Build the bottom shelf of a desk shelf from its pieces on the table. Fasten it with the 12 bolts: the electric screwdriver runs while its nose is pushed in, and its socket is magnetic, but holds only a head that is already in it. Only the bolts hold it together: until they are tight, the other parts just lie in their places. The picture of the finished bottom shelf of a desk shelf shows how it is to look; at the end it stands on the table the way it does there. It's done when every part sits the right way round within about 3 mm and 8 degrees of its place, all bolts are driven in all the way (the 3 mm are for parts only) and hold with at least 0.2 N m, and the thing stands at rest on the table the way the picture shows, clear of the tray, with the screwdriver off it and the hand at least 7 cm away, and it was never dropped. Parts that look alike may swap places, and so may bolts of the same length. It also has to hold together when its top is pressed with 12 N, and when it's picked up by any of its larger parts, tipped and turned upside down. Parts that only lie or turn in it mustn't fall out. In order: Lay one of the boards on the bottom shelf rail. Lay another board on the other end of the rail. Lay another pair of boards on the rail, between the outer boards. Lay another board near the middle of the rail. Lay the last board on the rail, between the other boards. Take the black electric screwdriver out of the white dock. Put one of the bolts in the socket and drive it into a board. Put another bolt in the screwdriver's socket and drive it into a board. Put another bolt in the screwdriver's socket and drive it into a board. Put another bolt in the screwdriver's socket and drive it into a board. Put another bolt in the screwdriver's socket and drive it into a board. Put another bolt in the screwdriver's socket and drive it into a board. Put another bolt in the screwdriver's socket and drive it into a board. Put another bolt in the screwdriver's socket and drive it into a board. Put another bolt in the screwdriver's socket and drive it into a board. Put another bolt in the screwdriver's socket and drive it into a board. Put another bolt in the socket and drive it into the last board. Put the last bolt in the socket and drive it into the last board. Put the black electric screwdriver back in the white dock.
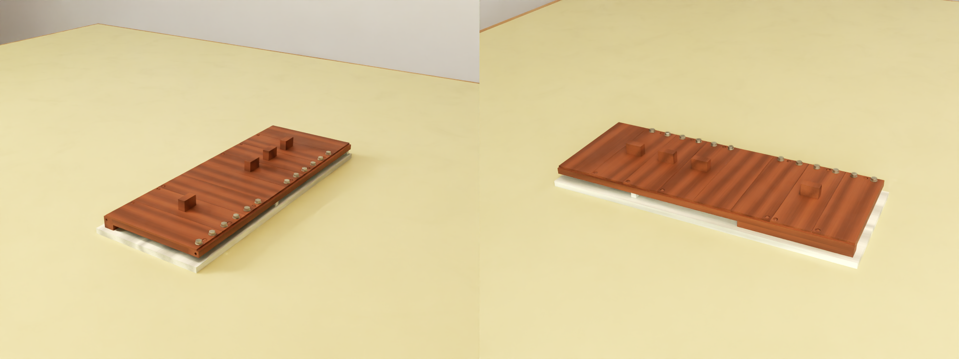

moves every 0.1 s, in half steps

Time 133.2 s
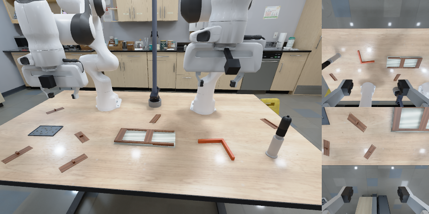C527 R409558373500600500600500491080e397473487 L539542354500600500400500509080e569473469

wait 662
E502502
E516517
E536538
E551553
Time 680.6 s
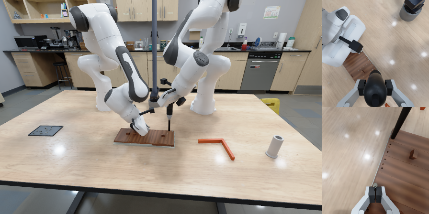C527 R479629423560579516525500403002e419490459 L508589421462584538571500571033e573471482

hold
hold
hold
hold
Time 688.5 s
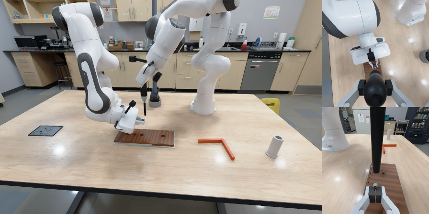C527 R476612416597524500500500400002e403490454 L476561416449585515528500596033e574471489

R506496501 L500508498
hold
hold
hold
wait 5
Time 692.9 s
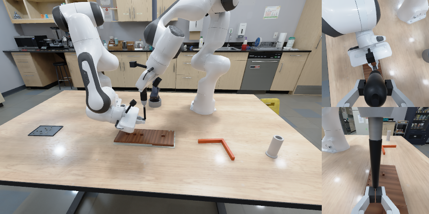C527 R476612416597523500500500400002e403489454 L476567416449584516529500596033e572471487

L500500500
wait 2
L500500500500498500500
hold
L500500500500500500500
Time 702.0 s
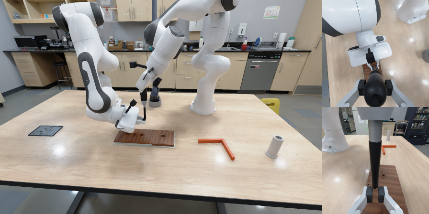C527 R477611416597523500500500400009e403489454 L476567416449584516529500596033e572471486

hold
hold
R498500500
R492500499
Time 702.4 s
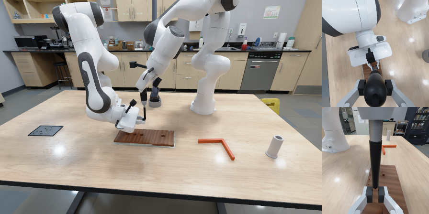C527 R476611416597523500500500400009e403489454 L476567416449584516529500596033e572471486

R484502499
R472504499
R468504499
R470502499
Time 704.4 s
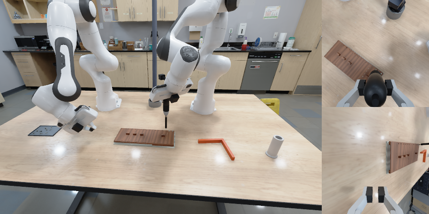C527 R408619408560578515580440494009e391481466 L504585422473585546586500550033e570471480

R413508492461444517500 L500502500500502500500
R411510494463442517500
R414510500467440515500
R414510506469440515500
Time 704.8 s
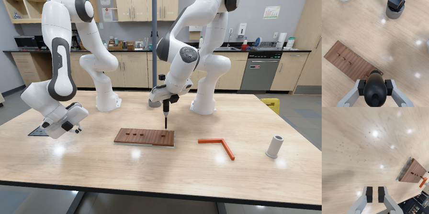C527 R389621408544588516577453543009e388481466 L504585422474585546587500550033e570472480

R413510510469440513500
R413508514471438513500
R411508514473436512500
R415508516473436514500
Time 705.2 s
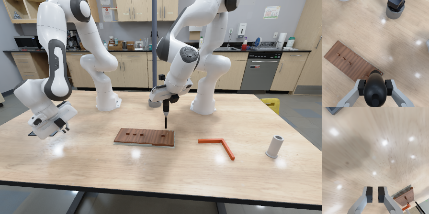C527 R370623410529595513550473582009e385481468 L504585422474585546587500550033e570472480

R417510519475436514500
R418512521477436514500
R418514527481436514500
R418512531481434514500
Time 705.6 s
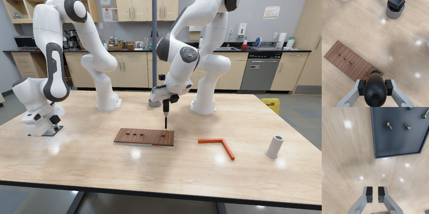C527 R353625415515599508506491599009e380481469 L504585422474585546587500550033e570472480

R420510531483436514500
R427510535485438513500
R435510534489444513500
R447510531491454513500
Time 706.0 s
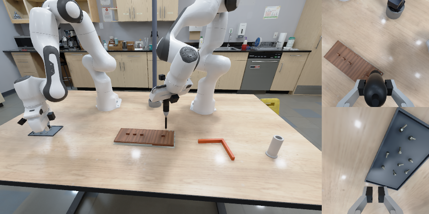C527 R338627422504600502463500593009e374482470 L504585422474585546587500550033e570472480

R462514521495468510500
R479518512497482506500
R492518505
R498510502
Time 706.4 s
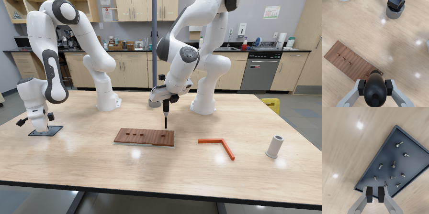C527 R334630424500600500451500587009e370484469 L503585422474585546587500550033e570472480

hold
hold
hold
hold
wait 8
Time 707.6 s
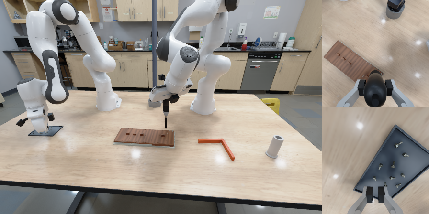C527 R334630425500600500452500588009e370484468 L503585422474585546587500550033e570472480

hold
hold
hold
hold
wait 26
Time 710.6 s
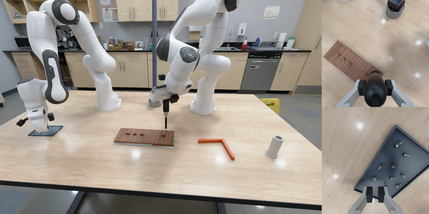C527 R334630425500600500452500588009e370484468 L503585422474585546587500550033e570472480

hold
hold
hold
hold
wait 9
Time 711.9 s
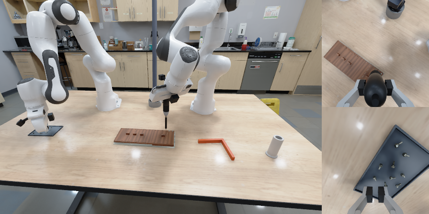C527 R334630425500600500452500588009e370484468 L503585422474585546587500550033e570472480

hold
hold
hold
hold
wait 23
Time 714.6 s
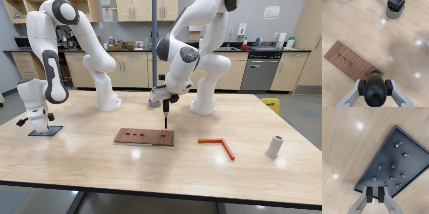C527 R334630425500600500452500588009e370484468 L503585422474585546587500550033e570472480

R502506500500502500500 L500502500
R504514502500506500500 L500506498
R504518502500506500500 L500508498
R502514502500504500500 L500506498
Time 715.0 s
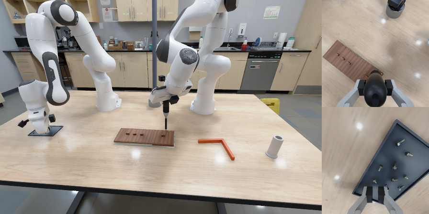C527 R334633425500600500455500589009e369485467 L503586421474585546587500549033e569472479

R500512502500502500500 L500504500
R500510500 L500504500
R500508500 L500506500
R500504500 L500506500
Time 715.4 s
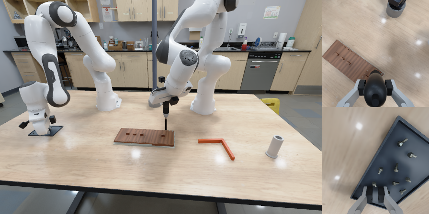C527 R334635425500600500456500590009e368487465 L503588421474585546587500550033e568472478

R500504500
hold
hold
R500500500500500500491
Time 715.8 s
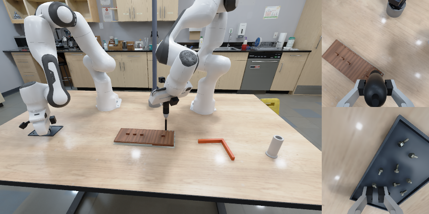C527 R334635425500600500456500590009e368487465 L503588421474585546587500550033e568472478

hold
R500502500
hold
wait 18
R500500500500500500514
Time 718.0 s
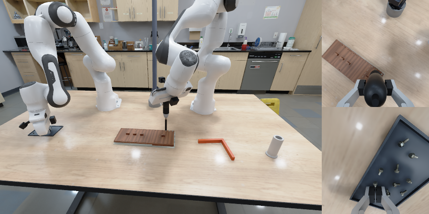C527 R334635425500600500456500590002e368487465 L503588421474585546587500550033e568472478

R500500500500500500508
hold
hold
R498500498
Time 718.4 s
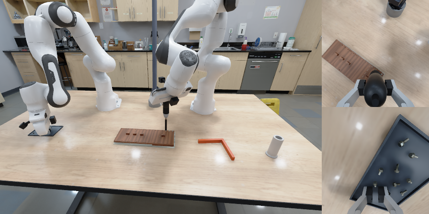C527 R334635425500600500456500590009e368487465 L503588421474585546587500550033e568472478

R496500496
R494500499
R496500498
hold
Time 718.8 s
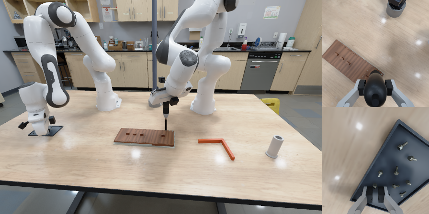C527 R333635424500600500456500590009e367487465 L503588421474585546587500550033e568472478

hold
R500502500500500500491
hold
R500500500500500500505
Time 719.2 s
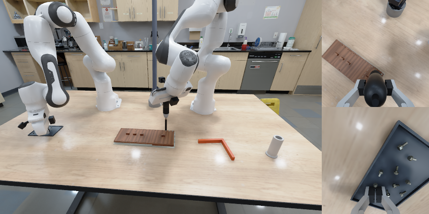C527 R333635424500600500456500590002e368487465 L503588421474585546587500550033e568472478

hold
hold
hold
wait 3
R500500500500500500492
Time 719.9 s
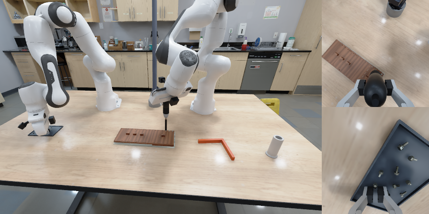C527 R333635424500600500456500590008e367487465 L503588421474585546587500550033e568472478

hold
hold
hold
hold
hold
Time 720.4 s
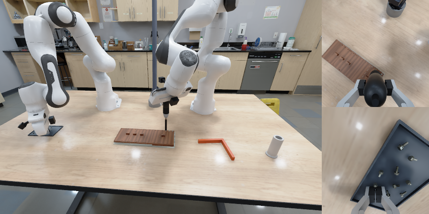C527 R333635424500600500456500590002e367487465 L503588421474585546587500550033e568472478

R500500500500500500514
R500500500500500500508
hold
hold
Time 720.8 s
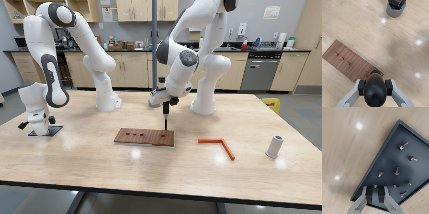C527 R333635424500600500456500590009e367487465 L503588421474585546587500550033e568472478

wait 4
R500498500
R500492498
R500486498
R500480500
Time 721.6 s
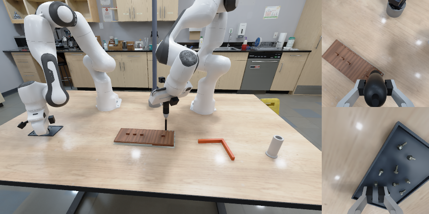C527 R333634424500600500456500590009e368486466 L503588421474585546587500550033e568472478

R500480502
R500482500
R500486500
hold
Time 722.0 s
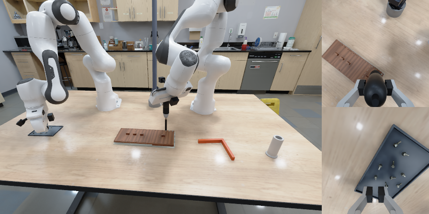C527 R334630424500600500455500590009e370484469 L503588421474585546587500550033e568472478

hold
hold
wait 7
R496498498500504500500
R492498497500508500500
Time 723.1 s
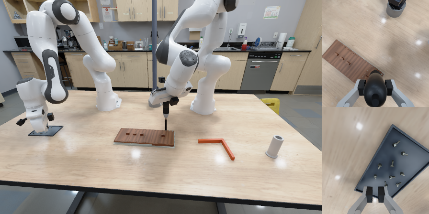C527 R333630424500600500456500590009e371484469 L503588421474585546587500550033e568472478

R486494495500516500500
R479490494500524500500
R475492492500528500500
R477500494500528500500
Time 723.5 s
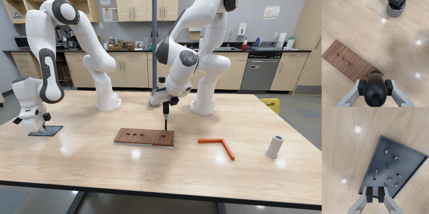C527 R329628423500600500471500596009e371484469 L503588421474585546587500550033e568472478

R484508497500518500500
R492512499500508500500
R498510500
hold
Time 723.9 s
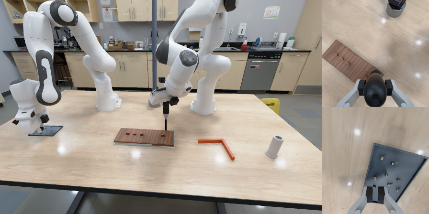C527 R327630423501600500480500598009e369485467 L503588421474585546587500550033e568472478

hold
hold
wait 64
R500506500500498502500
R500512502
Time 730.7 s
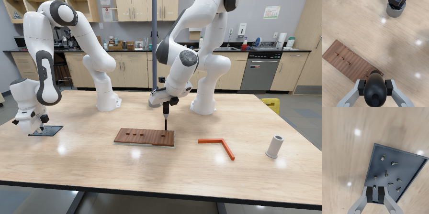C527 R327630423500600500479500598009e369485466 L503588421474585546587500550033e568472478

R500516502
R500514502498498500500
R500512500
R500508500500500500500
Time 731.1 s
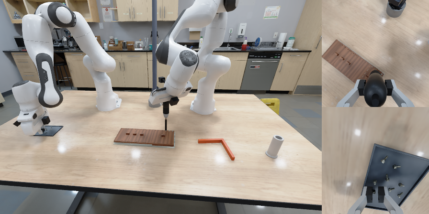C527 R327633423499600499478501598009e367487465 L503588421474585546587500550033e568472478

R500506500
R500504500
hold
R500502500
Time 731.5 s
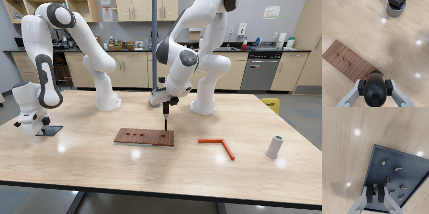C527 R327634423500600500478500598009e367488464 L503588421474585546587500550033e568472478

R500502500
hold
R500502500
R500502500500500500491
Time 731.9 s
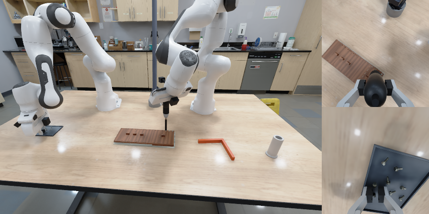C527 R327635423499600500478500598009e366488464 L503588421474585546587500550033e568472478

hold
hold
hold
hold
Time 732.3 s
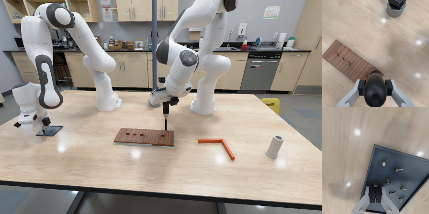C527 R327635423500600500478500598002e366488464 L503588421474585546587500550033e568472478

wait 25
R500498500
R500490500
R506480497500504500500
R517470490504512500500
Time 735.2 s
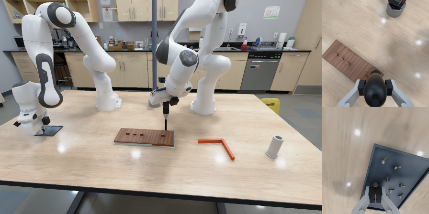C527 R327633423499600500479500598002e368487465 L503588421474585546587500550033e568472478

R534470481508522499500
R553478465512536499500
R573488457516550501500
R586494452520556502500
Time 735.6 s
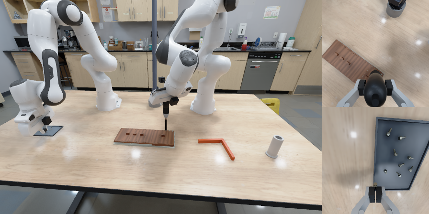C527 R338628417501600508506492600002e378484464 L503588421474585546587500549033e568472478

R596494455520560502500
R603494461518560502500e557502483
R607492466518560504500
R608492470519560506500
